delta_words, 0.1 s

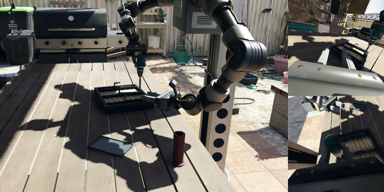R -15 347 1443, 24 64 -73, -95 0 -32, 36. L 19 412 1139, -85 2 53, 53 -1 85, 40. Base. Camera 543, 1 34 94, 100 -2 0

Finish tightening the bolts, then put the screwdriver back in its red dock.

R down 8 away 1 tipaway 0 close 10 L right 0 tipaway 0 B500500500
